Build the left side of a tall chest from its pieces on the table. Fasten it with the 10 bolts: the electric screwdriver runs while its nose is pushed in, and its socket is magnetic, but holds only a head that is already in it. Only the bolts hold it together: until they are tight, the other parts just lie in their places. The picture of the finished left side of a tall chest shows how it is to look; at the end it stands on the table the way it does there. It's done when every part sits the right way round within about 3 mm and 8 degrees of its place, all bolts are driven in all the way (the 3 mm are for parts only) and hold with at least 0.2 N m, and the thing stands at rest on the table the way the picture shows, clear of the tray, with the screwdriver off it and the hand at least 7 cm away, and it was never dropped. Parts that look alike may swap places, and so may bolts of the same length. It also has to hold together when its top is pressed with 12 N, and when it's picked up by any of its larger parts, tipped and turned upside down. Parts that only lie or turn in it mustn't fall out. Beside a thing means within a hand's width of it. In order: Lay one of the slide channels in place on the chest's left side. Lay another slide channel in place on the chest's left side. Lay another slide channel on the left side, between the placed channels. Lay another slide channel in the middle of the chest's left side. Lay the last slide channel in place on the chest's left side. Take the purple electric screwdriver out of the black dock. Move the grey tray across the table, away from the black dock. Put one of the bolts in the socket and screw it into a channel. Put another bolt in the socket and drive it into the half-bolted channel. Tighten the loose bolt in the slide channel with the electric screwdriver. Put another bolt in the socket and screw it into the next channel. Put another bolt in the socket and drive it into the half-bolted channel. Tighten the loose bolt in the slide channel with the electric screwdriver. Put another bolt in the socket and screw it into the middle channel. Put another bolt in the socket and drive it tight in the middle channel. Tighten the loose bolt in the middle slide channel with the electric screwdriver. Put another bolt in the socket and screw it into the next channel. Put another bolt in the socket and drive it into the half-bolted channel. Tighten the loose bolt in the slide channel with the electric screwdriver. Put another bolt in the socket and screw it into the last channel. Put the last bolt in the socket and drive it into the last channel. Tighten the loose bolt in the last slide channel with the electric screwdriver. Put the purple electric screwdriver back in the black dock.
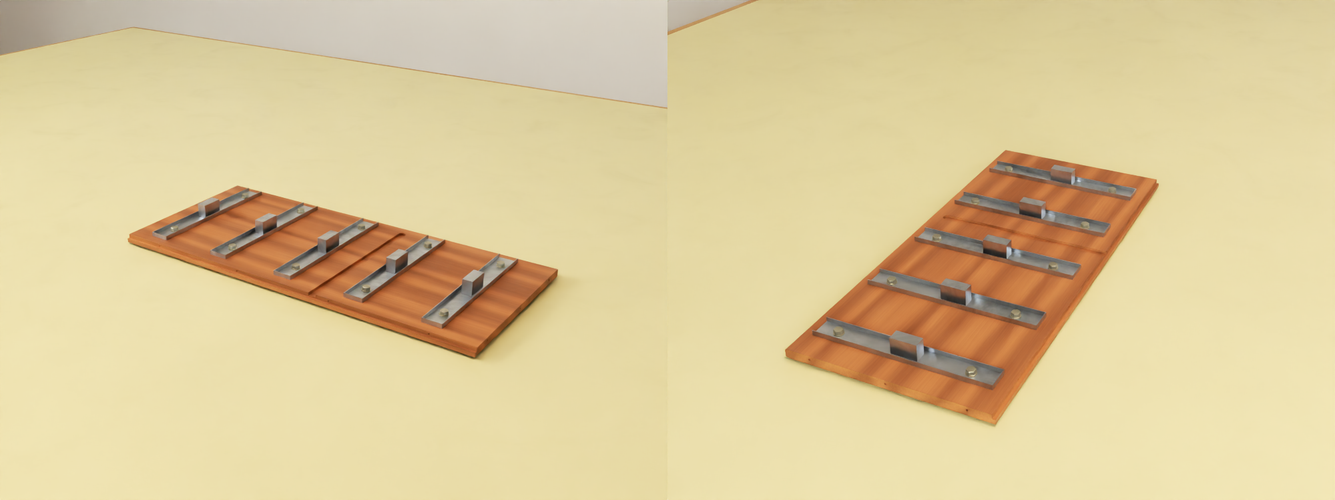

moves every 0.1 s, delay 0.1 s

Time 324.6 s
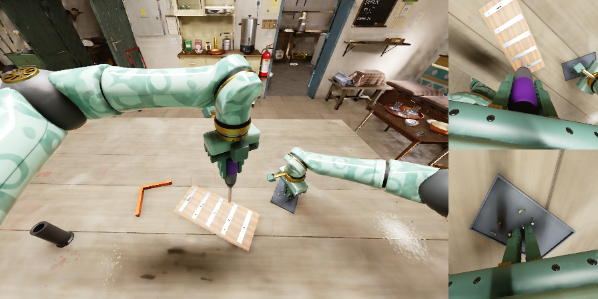C543 R566646336515599505469500595008e605563285 L503580310501600499590500543033e430528305

R500499499
hold
hold
hold
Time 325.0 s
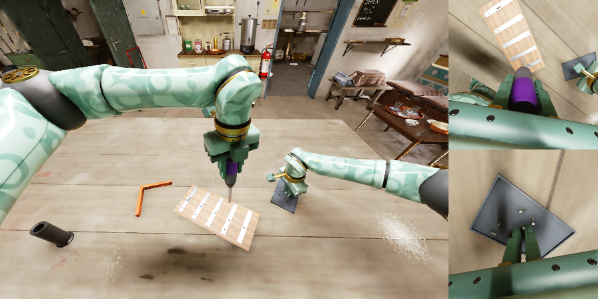C543 R566646335515599505469500595008e605563285 L503580310501600499590500543033e430528305

hold
R500500500
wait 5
R500499500500500500497
hold
hold
hold
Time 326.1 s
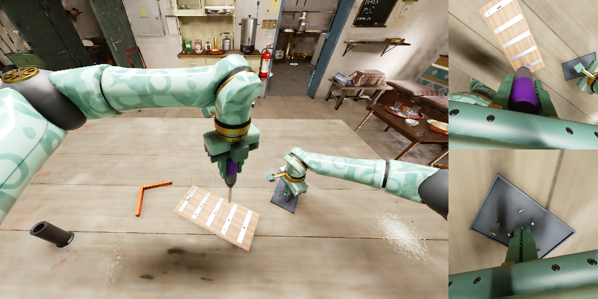C544 R566646336515599505469500595002e605563285 L503580310501600499590500543033e430528305

hold
R500500499
R500500499500500500496
hold
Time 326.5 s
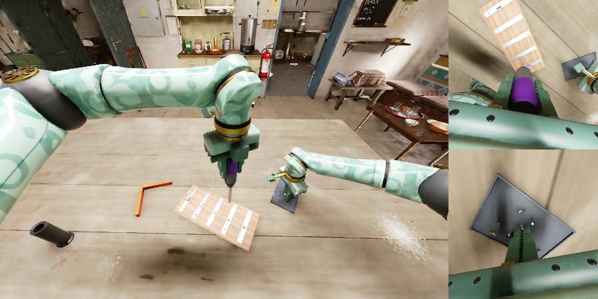C543 R566646336515599505469500595002e605563285 L503580310501600499590500543033e430528305

hold
R500499499500500500509
hold
hold
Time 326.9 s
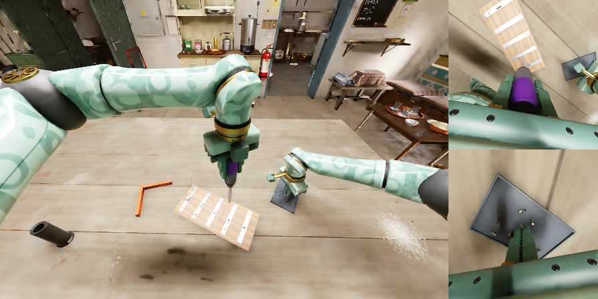C543 R566646335515599504469500595002e605563285 L503580310501600499590500543033e430528305

hold
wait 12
R500499500500500500505
R499495500
R498490499500500501500
